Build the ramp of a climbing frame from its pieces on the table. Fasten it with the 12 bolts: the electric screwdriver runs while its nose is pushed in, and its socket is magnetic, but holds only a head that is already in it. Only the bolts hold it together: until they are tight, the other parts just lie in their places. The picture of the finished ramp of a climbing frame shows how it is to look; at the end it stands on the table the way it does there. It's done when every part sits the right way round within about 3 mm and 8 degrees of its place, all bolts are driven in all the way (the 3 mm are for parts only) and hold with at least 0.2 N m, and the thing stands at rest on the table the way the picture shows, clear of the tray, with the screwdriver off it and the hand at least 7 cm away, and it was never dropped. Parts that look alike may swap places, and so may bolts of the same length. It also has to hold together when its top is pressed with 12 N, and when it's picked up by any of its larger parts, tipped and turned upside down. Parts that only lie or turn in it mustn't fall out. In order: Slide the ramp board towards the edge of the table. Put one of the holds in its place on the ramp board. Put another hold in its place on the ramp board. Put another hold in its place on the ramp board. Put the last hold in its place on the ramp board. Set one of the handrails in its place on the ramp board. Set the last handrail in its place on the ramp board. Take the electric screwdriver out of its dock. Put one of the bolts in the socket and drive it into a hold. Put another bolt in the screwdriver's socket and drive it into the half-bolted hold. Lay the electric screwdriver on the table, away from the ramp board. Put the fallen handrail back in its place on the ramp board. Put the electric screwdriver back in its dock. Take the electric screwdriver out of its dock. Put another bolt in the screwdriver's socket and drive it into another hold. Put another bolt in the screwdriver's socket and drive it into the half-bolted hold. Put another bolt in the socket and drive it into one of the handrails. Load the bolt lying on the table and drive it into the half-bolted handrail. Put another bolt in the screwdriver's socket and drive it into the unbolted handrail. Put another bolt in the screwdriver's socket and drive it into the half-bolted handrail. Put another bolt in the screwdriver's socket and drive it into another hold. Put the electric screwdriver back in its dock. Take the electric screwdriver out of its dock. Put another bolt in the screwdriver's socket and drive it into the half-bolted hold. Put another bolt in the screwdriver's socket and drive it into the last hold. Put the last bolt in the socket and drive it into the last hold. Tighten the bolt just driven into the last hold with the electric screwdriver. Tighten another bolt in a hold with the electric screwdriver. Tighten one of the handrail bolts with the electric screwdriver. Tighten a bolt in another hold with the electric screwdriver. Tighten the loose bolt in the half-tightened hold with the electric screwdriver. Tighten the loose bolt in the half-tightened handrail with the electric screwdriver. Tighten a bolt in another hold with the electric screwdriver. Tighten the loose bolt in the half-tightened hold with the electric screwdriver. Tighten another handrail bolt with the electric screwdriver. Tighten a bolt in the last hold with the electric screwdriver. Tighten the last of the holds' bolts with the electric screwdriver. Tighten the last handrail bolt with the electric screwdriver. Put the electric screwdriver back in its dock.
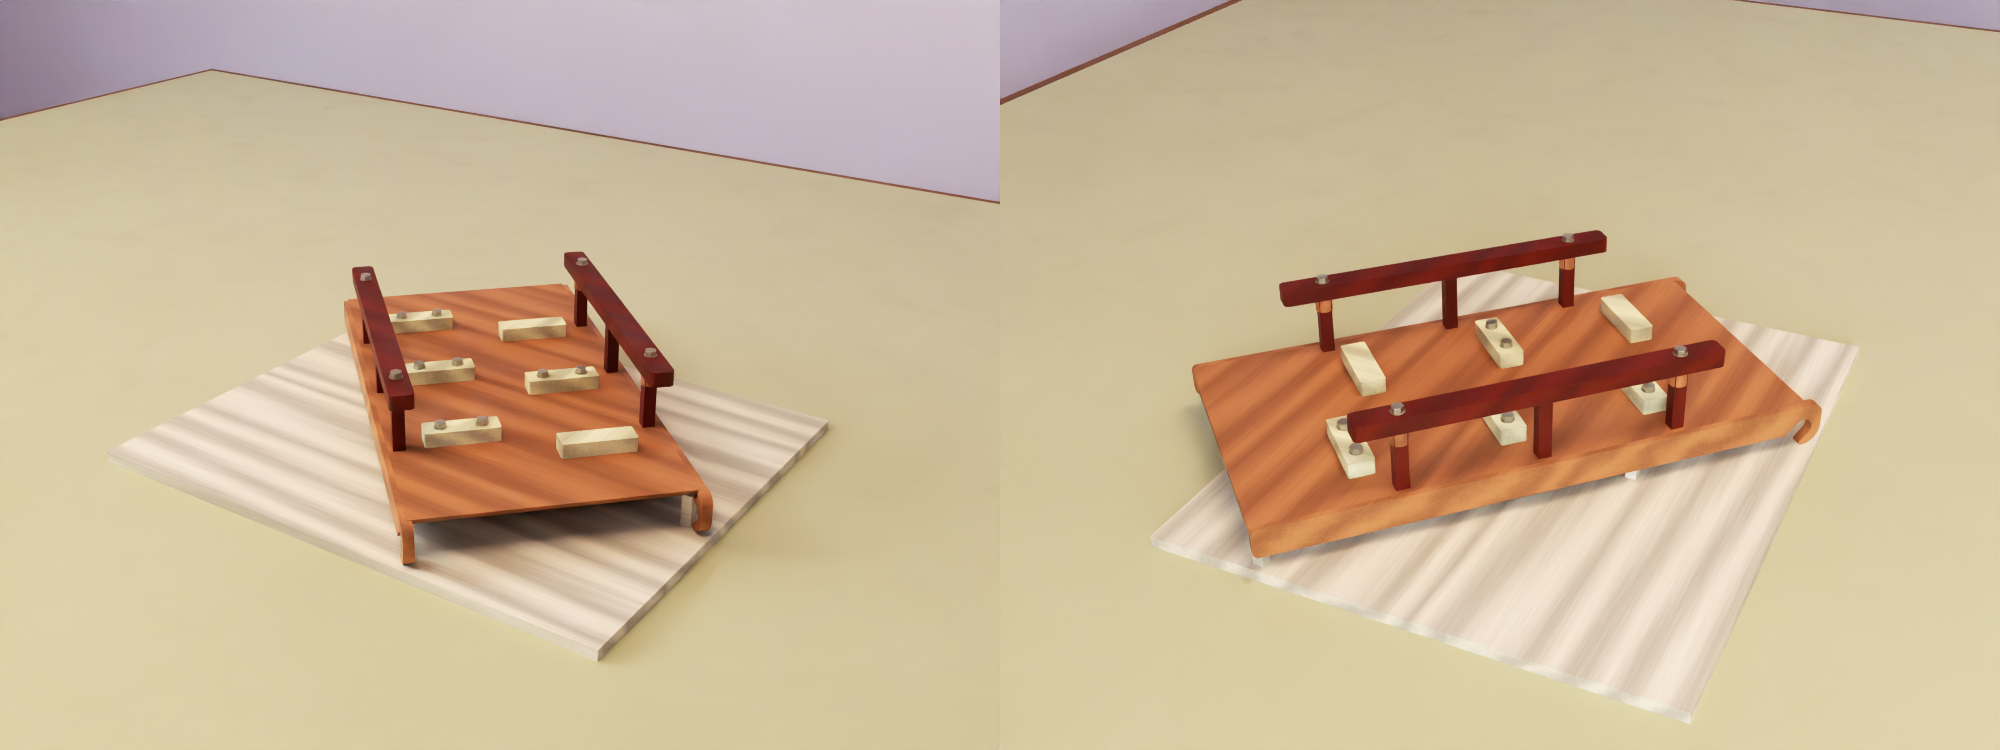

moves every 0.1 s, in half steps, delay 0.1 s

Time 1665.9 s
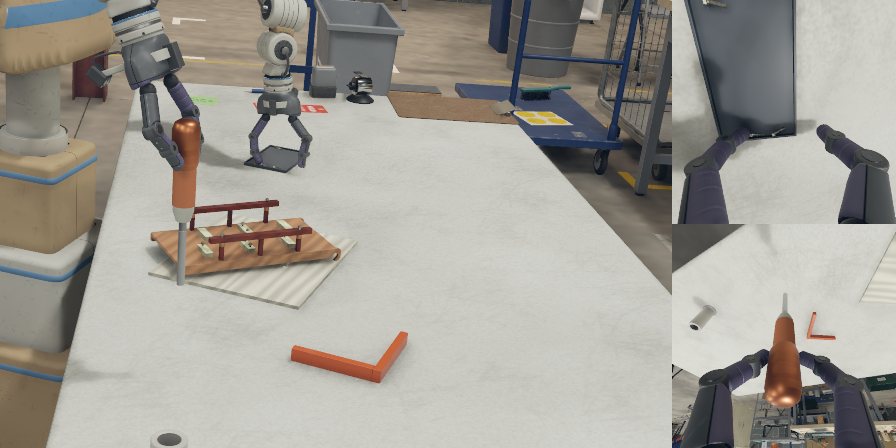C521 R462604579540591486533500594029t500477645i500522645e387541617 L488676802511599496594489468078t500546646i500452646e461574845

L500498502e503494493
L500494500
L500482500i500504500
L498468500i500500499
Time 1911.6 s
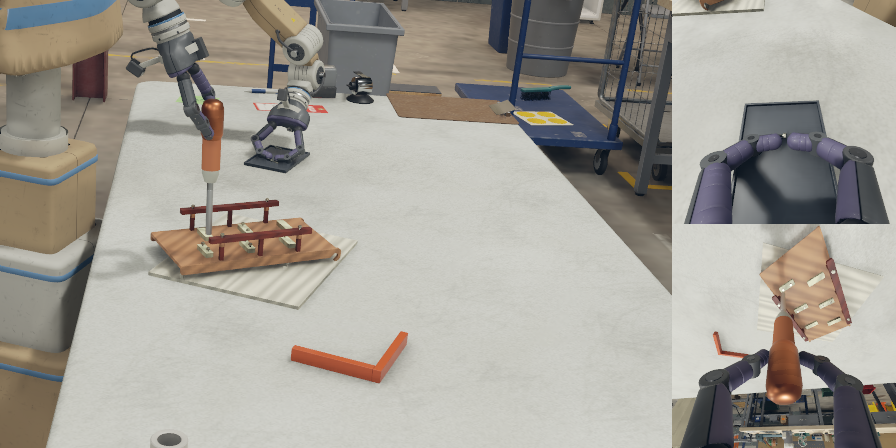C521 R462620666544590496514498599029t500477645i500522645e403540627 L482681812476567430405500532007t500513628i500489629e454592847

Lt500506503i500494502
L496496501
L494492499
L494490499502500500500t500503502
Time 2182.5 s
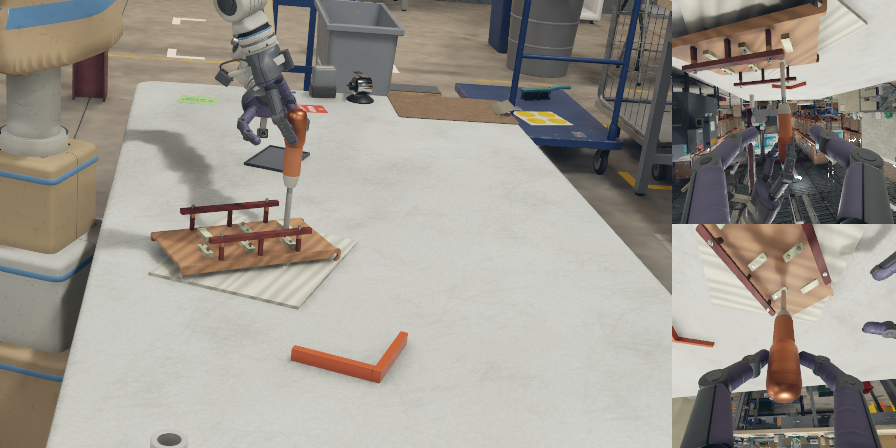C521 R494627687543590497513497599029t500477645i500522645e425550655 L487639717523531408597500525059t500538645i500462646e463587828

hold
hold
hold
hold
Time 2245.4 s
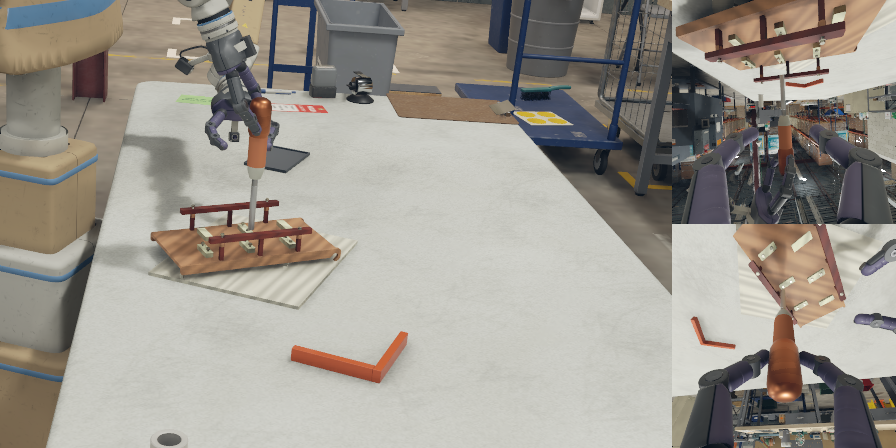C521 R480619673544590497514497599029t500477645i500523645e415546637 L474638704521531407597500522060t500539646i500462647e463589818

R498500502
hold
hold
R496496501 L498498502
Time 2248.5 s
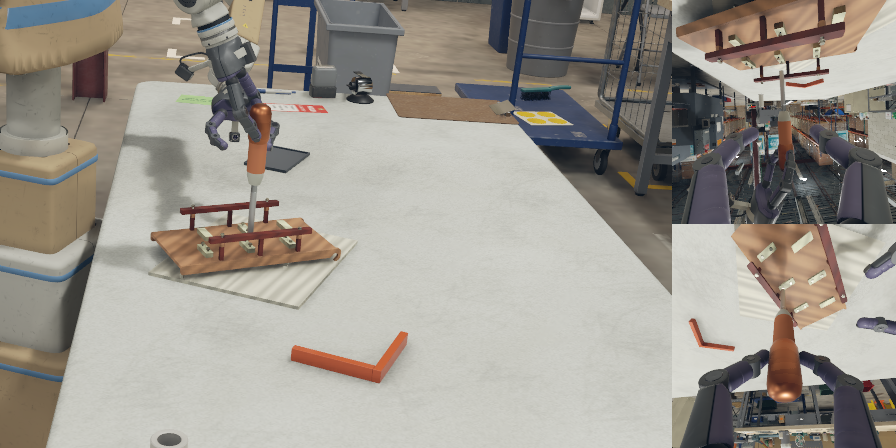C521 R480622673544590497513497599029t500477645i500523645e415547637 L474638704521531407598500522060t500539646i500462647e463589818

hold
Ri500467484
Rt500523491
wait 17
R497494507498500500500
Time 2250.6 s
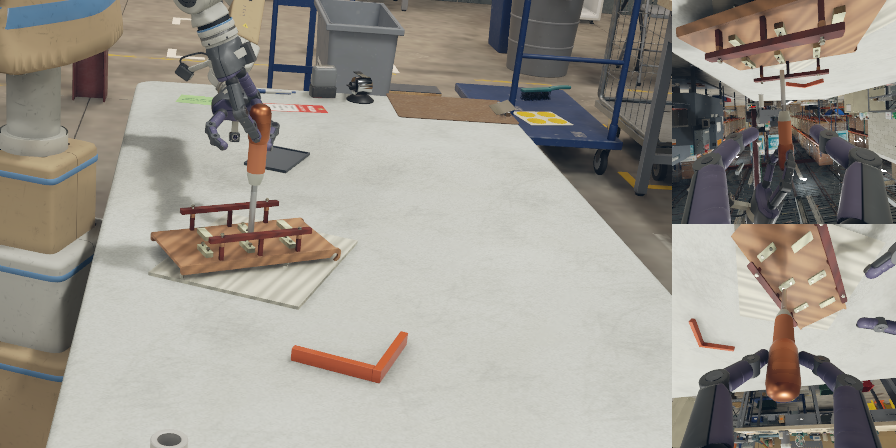C521 R480622673544590497513497599029t500476646i500522645e415547637 L474638704521531407598500522060t500539646i500462647e463589818

R499496516492500501500e518484529
R502498530482500501500e532472561
R504500542476500503500e541468590
R503504548470500504500e543472610
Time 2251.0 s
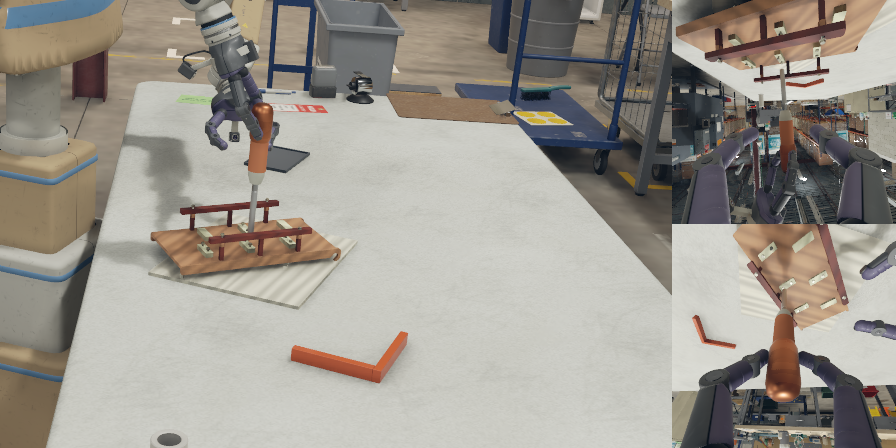C521 R480623677543590490513505599029t500476646i500522645e418544643 L474639704521531407598500522060t500539646i500462647e463589818

R505504548470502504500e539476621
R503508548470502504500e532486624
R501506538474500503500e520494604
R499502527482500501500
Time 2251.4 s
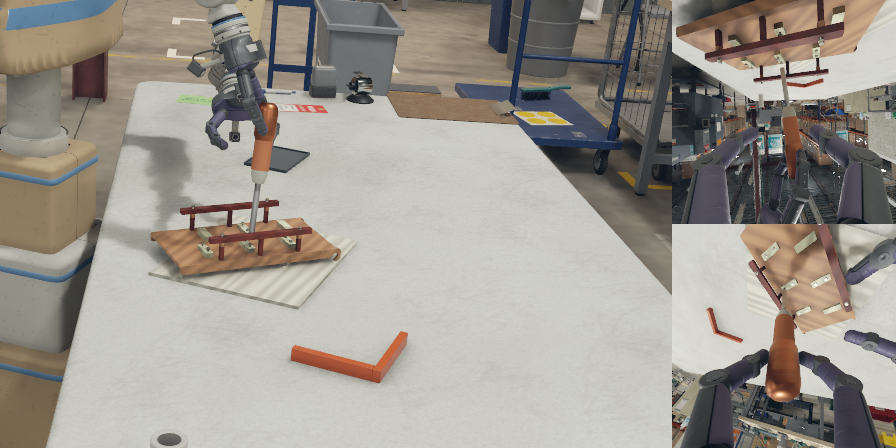C521 R482625686540587471513525596029t500477646i500522645e426539666 L474638704521531407598500522060t500539646i500462647e463590818

R498498511492500500500e503498538
hold
hold
hold
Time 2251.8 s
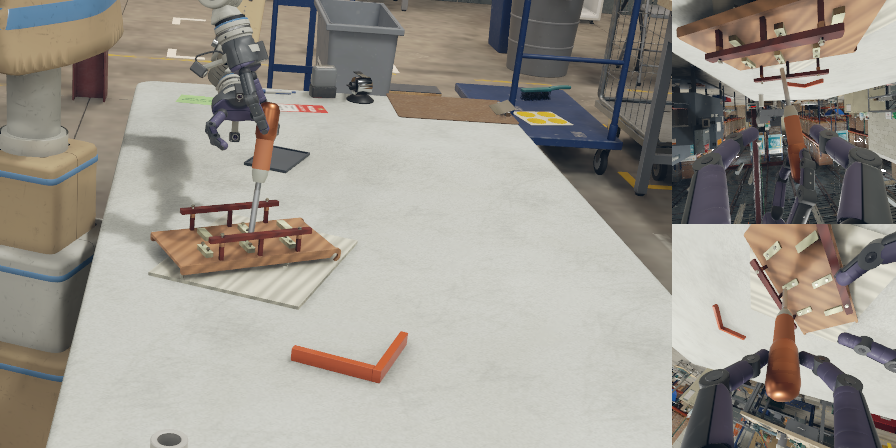C521 R482625689540585466513531594029t500477646i500522645e427538676 L474638704521531407598500522060t500539646i500462647e463590818

hold
hold
hold
hold
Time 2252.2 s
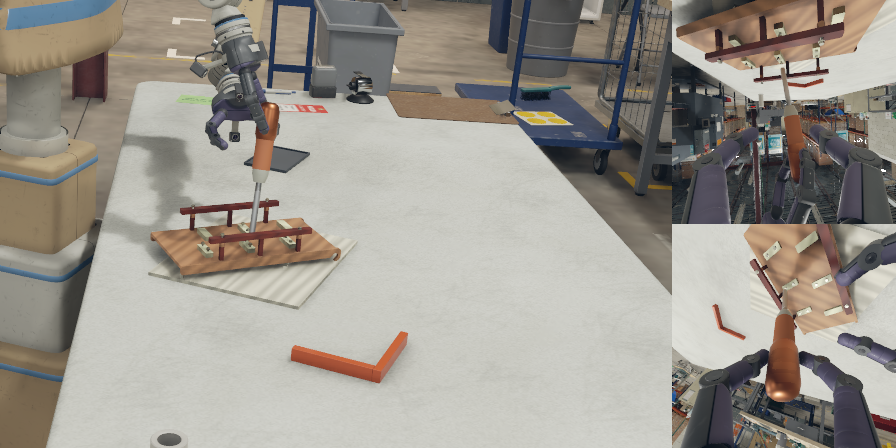C521 R482625689540585467513531594029t500477646i500522645e427538676 L474638704521531407598500522060t500539646i500462647e463589818

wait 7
Rt500523490
hold
hold
hold
hold
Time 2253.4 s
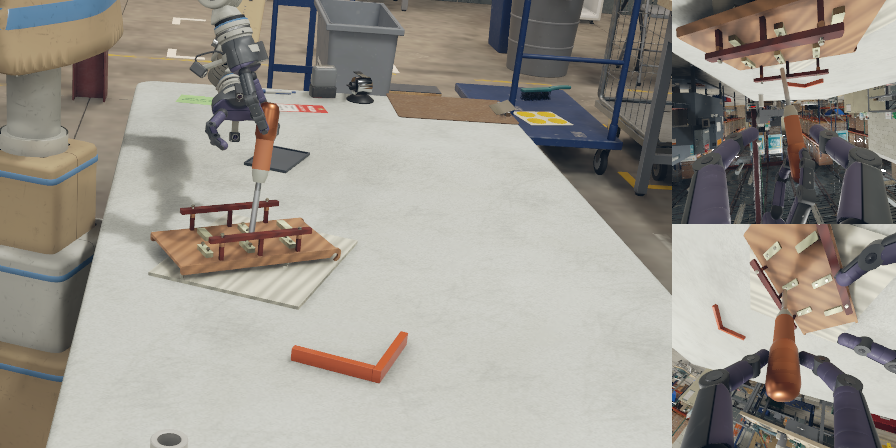C521 R482625689540585467513531594029t500477645i500522645e427538676 L474638704521531407598500522060t500539646i500462647e463589818

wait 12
R496500501498500500500
R496506499
R498510498498500500500
R500508498
R498506500
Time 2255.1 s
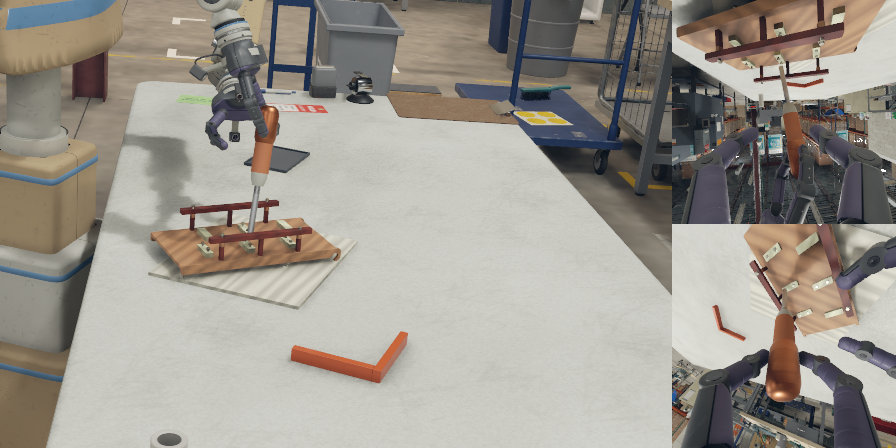C521 R482627688539585466513532594029t500477645i500522645e428540676 L474638704521531407598500522060t500539646i500462647e463589818

R496504501
R496502501
R495498495502500500500
R494494481510500498500
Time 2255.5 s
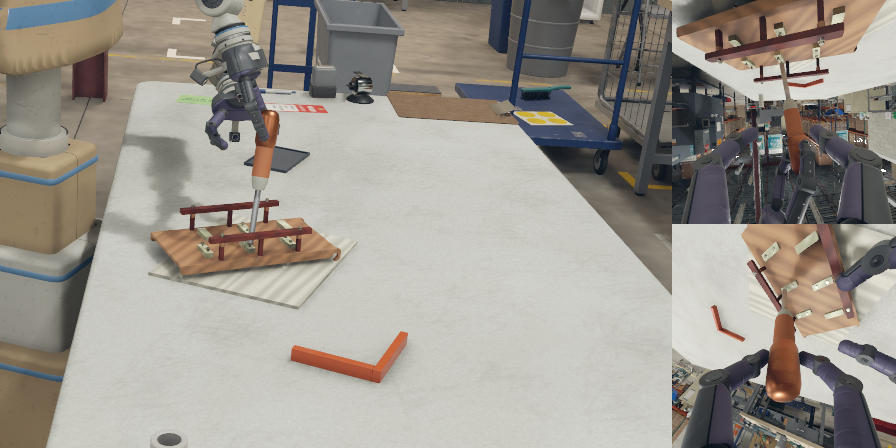C521 R482628689540585466513532594029t500477645i500522645e428541677 L474638704521531407598500522060t500539646i500462647e463589818

R493490465520500496500
R491490455526500497500
R490490449528500497500
R490492449530500496500
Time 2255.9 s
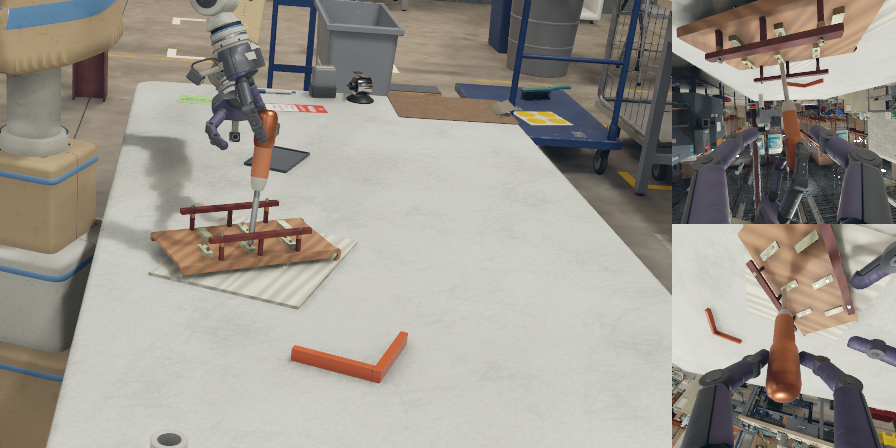C521 R482627684541588475514521597029t500477645i500522645e426539664 L474638704521531407598500522060t500539646i500462647e463589818

R493494452528500497500
R493496463522500498500e466506427
R493498475516500499500
R496502489
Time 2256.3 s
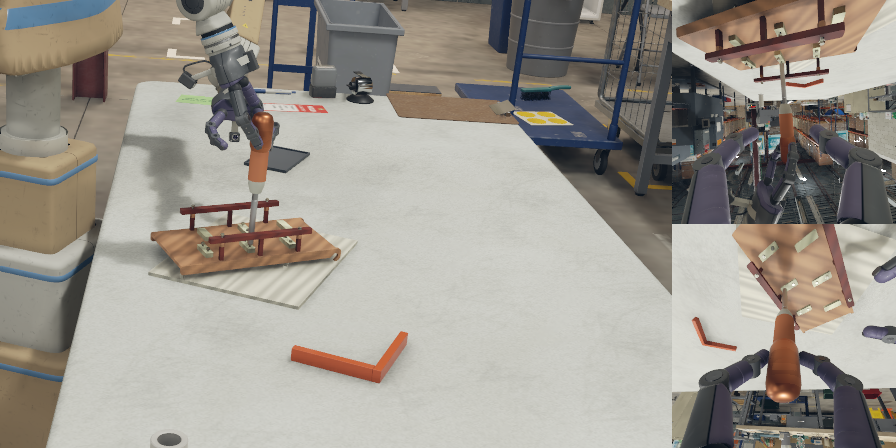C521 R481626675544590492514502599029t500477645i500522645e418539645 L474638704521531407598500522060t500539646i500462647e463589818

R497508496
R498508500
R496506501
hold
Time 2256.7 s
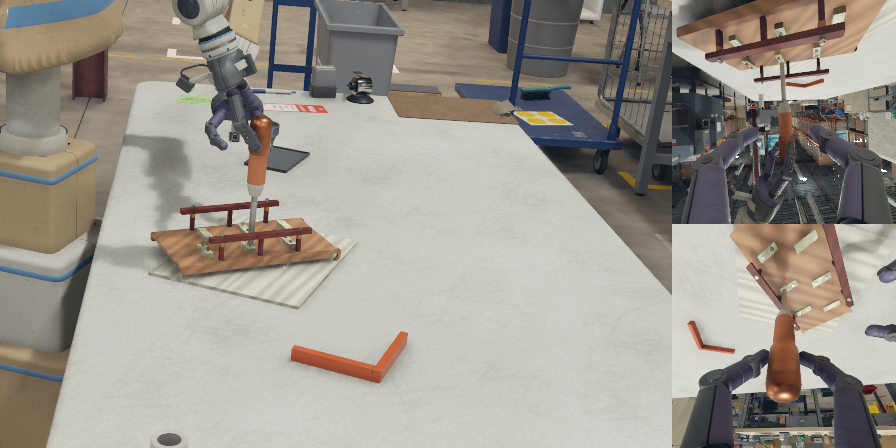C521 R480627673544590495514499599029t500477645i500522645e416540642 L474638704521531407598500522060t500539646i500462647e463589818

R496504501
hold
hold
R496498501
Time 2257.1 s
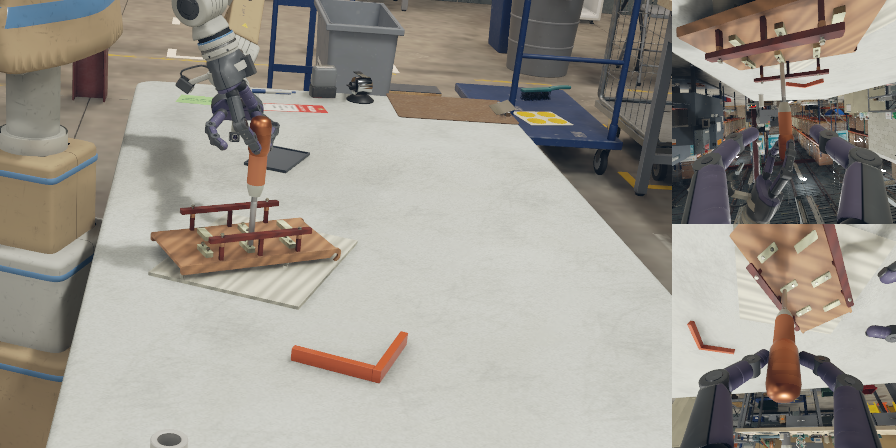C521 R480627673544590495514499599029t500477645i500522645e416540642 L474638704521531407598500522060t500539646i500462647e463589818

R496494501
hold
hold
R498498500
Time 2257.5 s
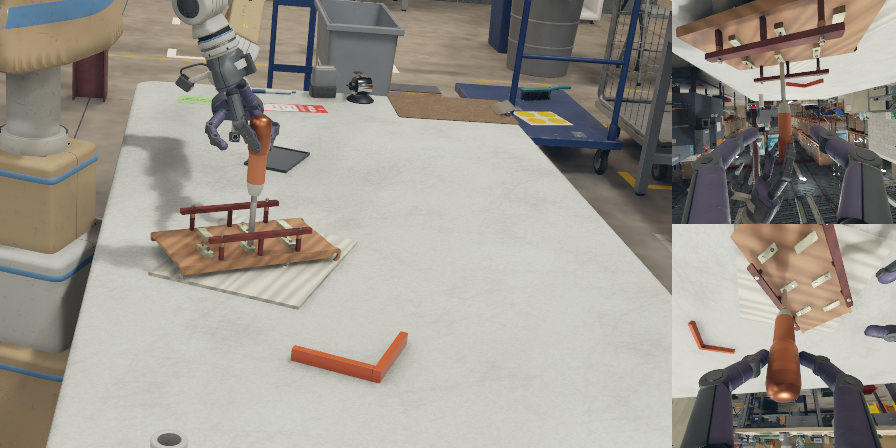C521 R480627673544590495514499599029t500477645i500522645e416540642 L474638704521531407598500522060t500539646i500462647e463589818

hold
hold
hold
hold
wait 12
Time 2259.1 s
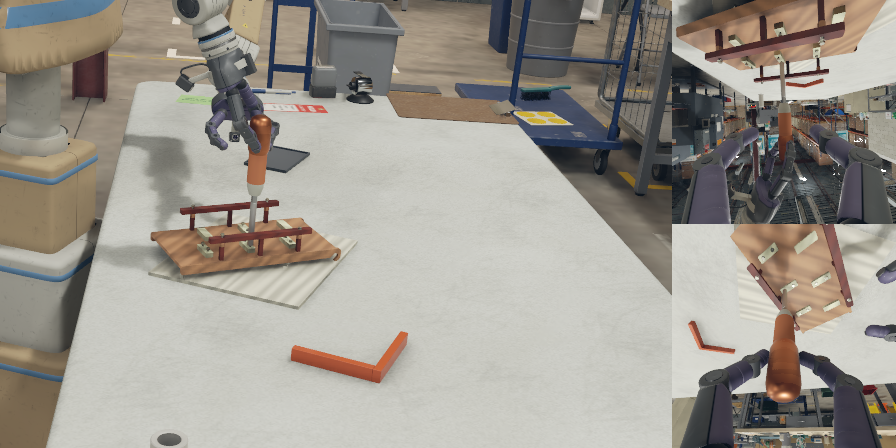C521 R480627673544590495514499599029t500477645i500522645e416540642 L474638704521531407598500522060t500539646i500462647e463589818

hold
hold
hold
hold
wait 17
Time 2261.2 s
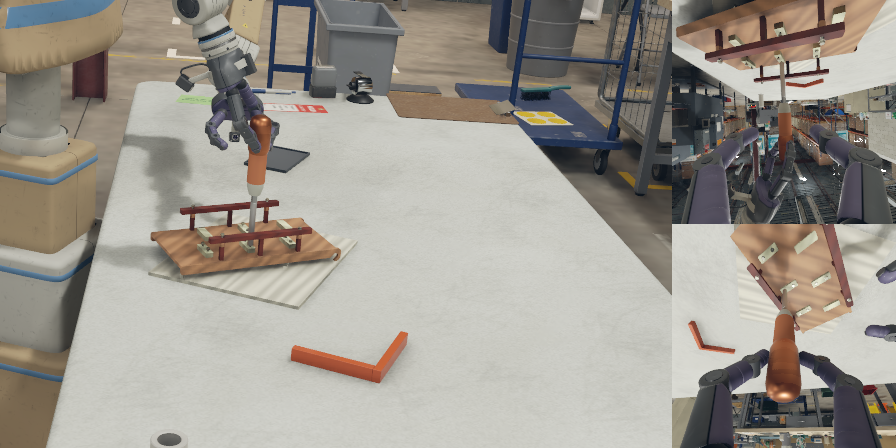C521 R480627673544590495514499599029t500477645i500522645e416540642 L474638704521531407598500522060t500539646i500462647e463589818

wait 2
Lt500499500i500501500
L499496496t500497499i500505499
L500496490t500490498i500514497
L505498471t500484497i500523495
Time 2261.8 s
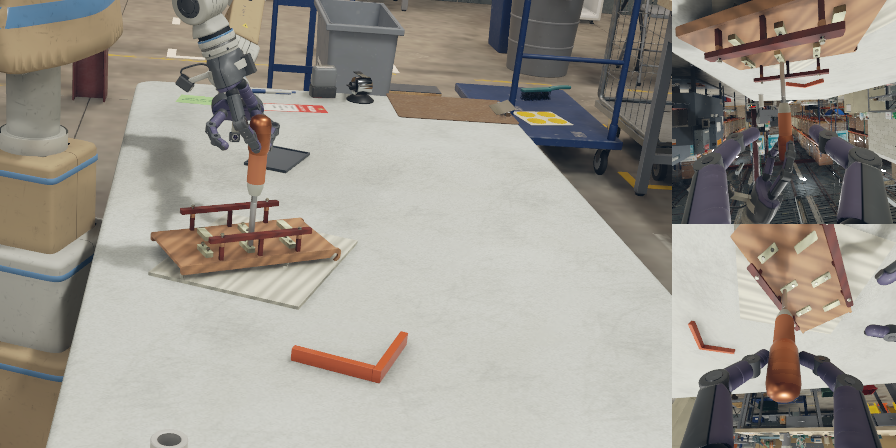C521 R480627673544590495514499599029t500477645i500522645e416540642 L474638703521531407598500522055t500537646i500465646e463589818

L512500445t500501501i500497501
L516500424i500490502
L516498413t500505502i500491503
L515496420500498500500i500498500
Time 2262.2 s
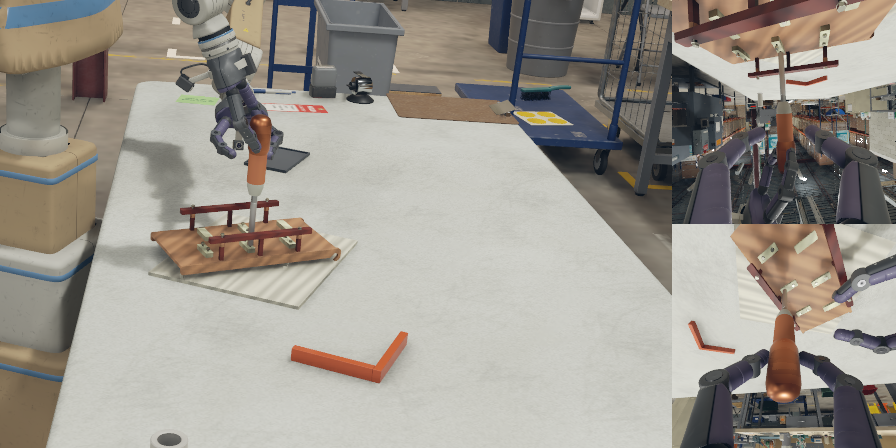C521 R480627673544590495514499599029t500477645i500522645e416540642 L477639693521531407598500522045t500533646i500470646e462591808

L514496432t500499500e484500426
L509498451
L507498462
L505496475
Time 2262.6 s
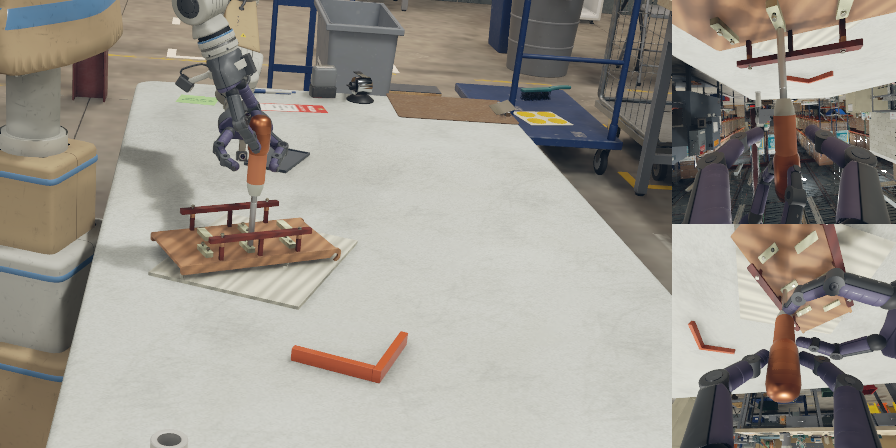C521 R480627673544590495514499599029t500477645i500522645e416540642 L479639679521531407598500522047t500533646i500469646e458591794

L501496485
hold
Ri500468485 L498498500
hold
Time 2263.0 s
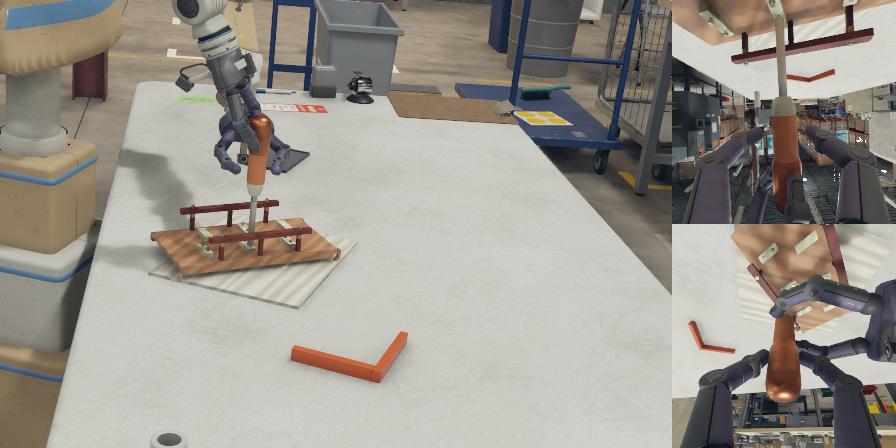C521 R480627673544590495514499599029t500477645i500522645e416540642 L480639675521531407597500522048t500533646i500469646e457592790

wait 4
Lt500498500i500501501
Lt500496499i500504500
Lt500491498i500511498
L498496502t500485496i500521494
Lt500478493i500531488
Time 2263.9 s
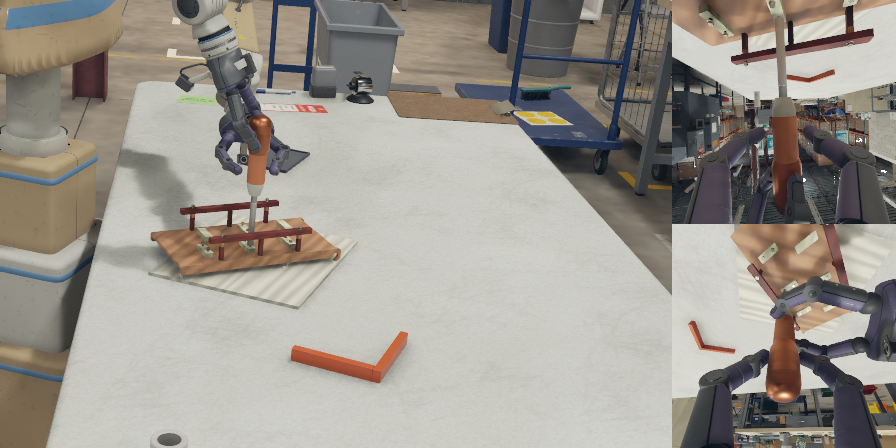C521 R480627673544590495514499599029t500477645i500522645e416540642 L480639675521531407597500523039t500529645i500473646e457592790

Lt500503502i500495502
Li500495503
Lt500496499i500507499
Lt500485495i500521492
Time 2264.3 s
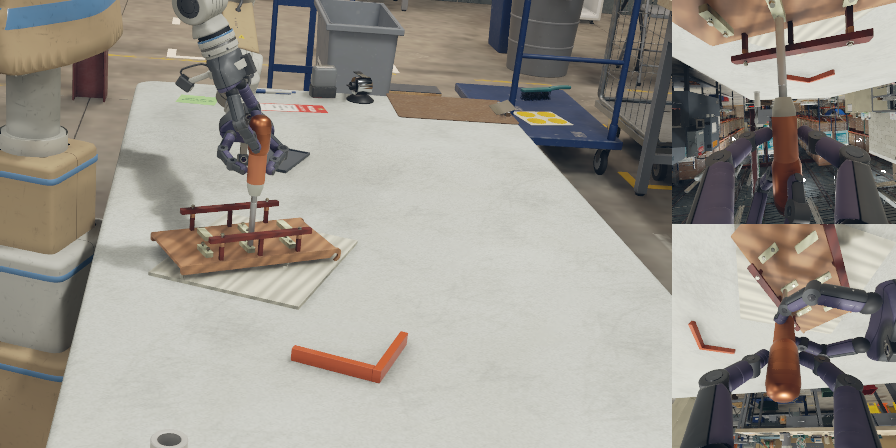C521 R480627673544590495514499599029t500477645i500522645e416540642 L480639675521531407597500523030t500525646i500478646e457592790

Lt500482493i500526489
Lt500486495i500520492
Lt500482494i500526489
Lt500478491i500531485
Li500532484
Lt500478491
hold
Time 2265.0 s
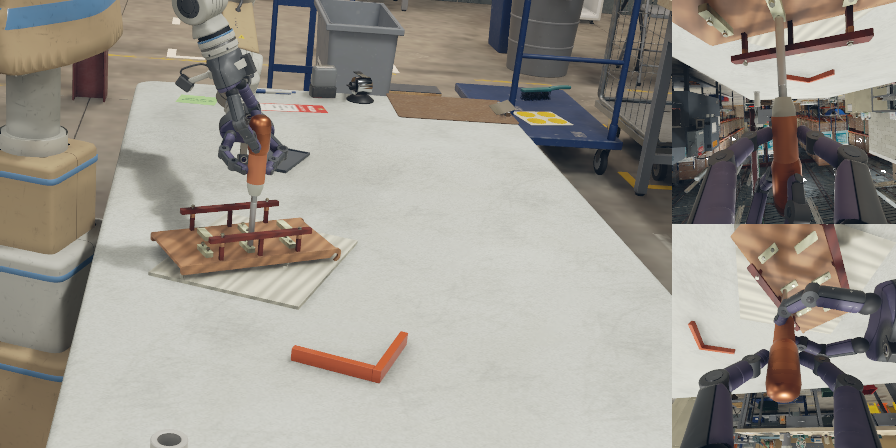C521 R480627673544590495514499599029t500477645i500522645e416540642 L481639674522531407597500523023t500521645i500481645e456592790

hold
hold
hold
hold
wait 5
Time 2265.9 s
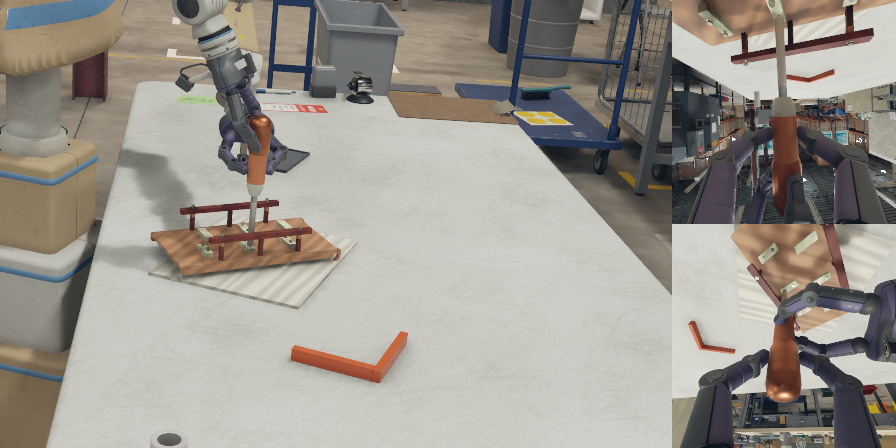C521 R480627673544590495514499599029t500477645i500522645e416540642 L481639674522531407597500523023t500521645i500481645e457592790

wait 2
R498500502
R498502502 L498498502
R498504502 L498500502
R496506503 L498500502
R496506501 L498500502
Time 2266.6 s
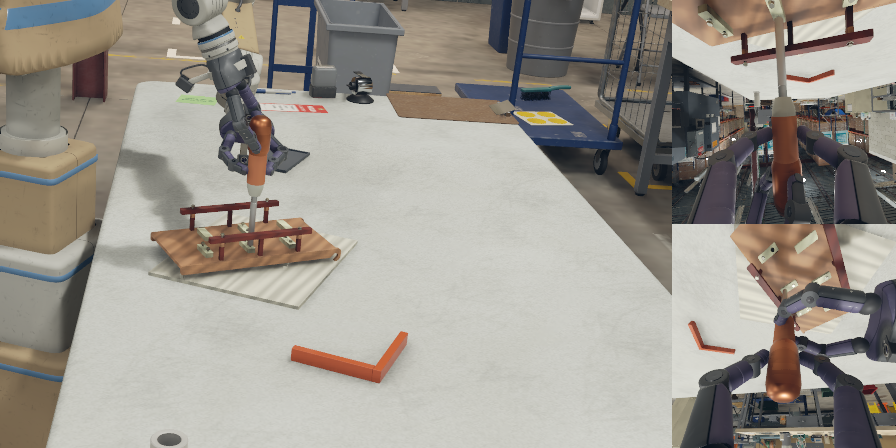C521 R480627673544590495514499599029t500477645i500522645e416540642 L481639674522531407597500523023t500521645i500481645e456592789

L498500502
hold
hold
hold
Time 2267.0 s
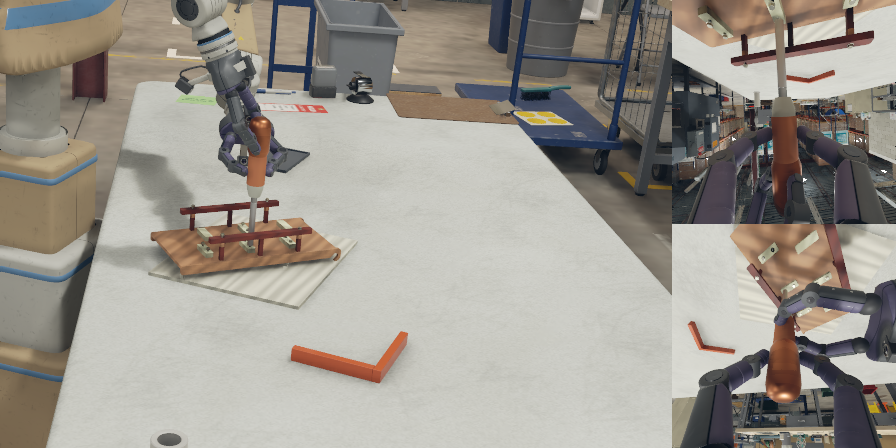C521 R480627673544590495514499599029t500477645i500522645e416540641 L481640674521531407597500523023t500521645i500481645e456592789

L498498502
hold
hold
L498500502
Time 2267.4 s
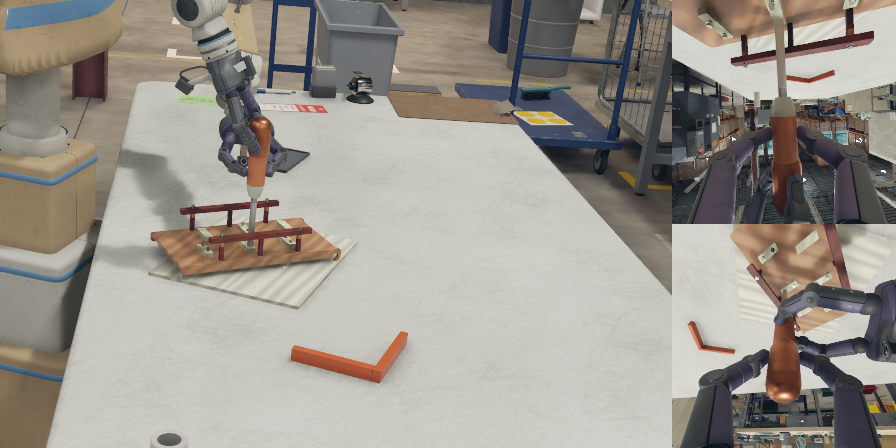C521 R480627673544590495514499599029t500477645i500522645e416540641 L481640674522531407597500523023t500521645i500481645e456592789

R496502503
hold
hold
L498500502
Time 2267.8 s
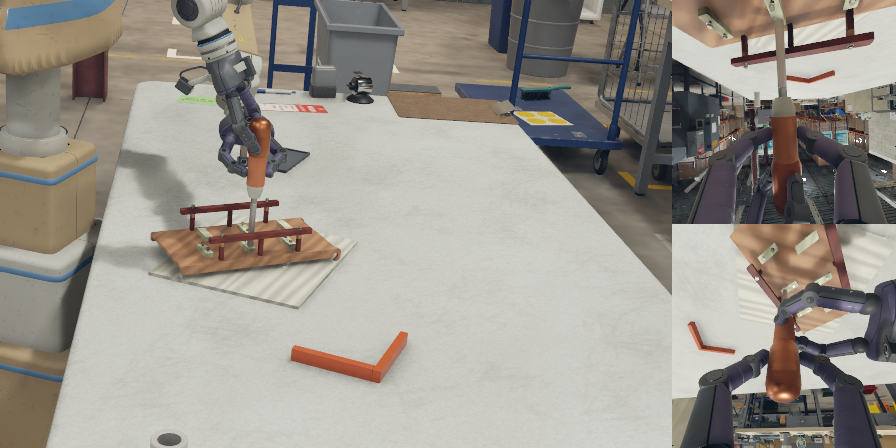C521 R480628673544590495514499599029t500477645i500522645e416541642 L481640674522531407597500523023t500521645i500481645e456592789

R498502502
hold
R496502503
hold
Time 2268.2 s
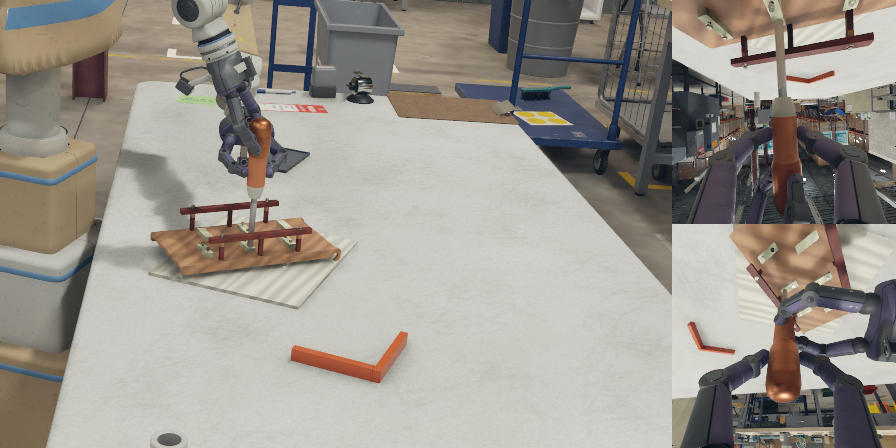C521 R480628673544590495514499599029t500477645i500522645e416541642 L481640674522531407597500523023t500521645i500481645e456592789

hold
hold
hold
L498500502i500534483
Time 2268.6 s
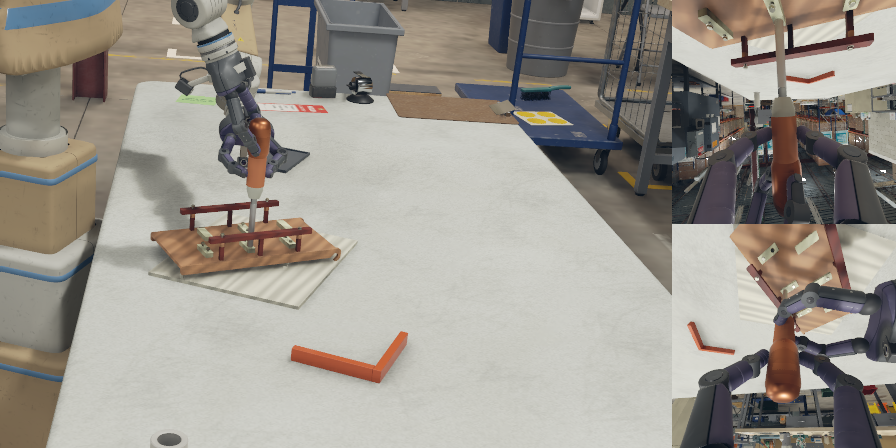C521 R480628673544590495514499599029t500477645i500522645e416541642 L481640674522531407597500523023t500520645i500481646e456593789

hold
hold
hold
Li500533483
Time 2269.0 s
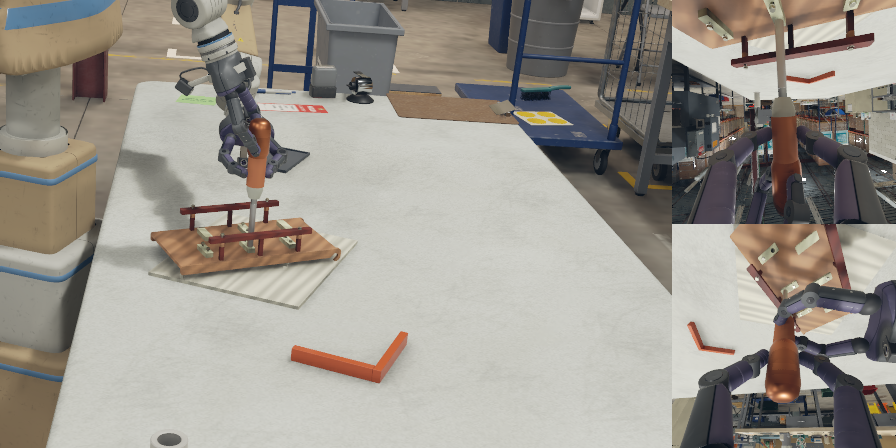C521 R480628673544590495514499599029t500477645i500522645e416541642 L481640674521531407597500522023t500521645i500481645e456593789

hold
hold
hold
hold
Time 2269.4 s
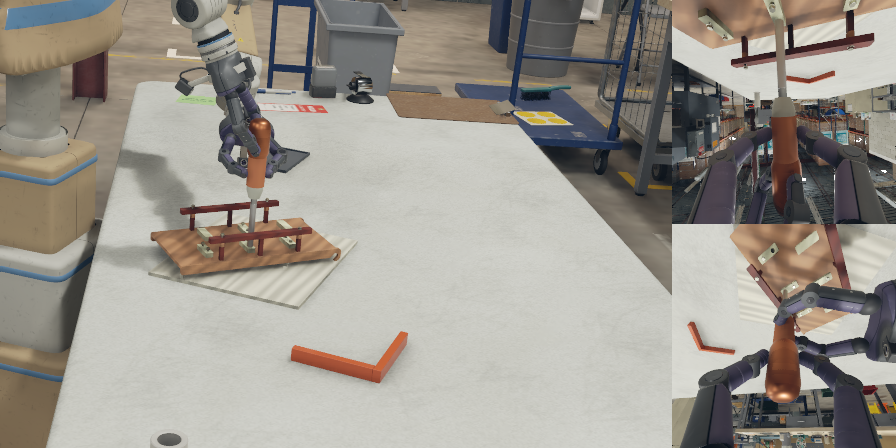C521 R480628673544590495514499599029t500477645i500522645e416541642 L481640674521531407597500522023t500521645i500481645e456593789

hold
hold
hold
hold
